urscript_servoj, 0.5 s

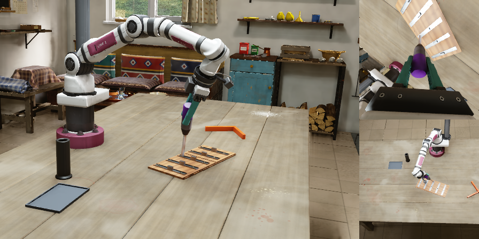R joints 18 57 51 -36 126 92, 421 -97 924, -40 27 -88, 35 -84 -42, 33. Camera 752 -1339 1242, -26 93 -25, 96 28 4
servoj([0.3057, 0.9869, 0.8826, -0.6288, 2.1916, 1.5987])
rq_move(148)

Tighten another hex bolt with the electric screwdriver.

servoj([0.3109, 0.9934, 0.8679, -0.6333, 2.2081, 1.5825])
rq_move(179)
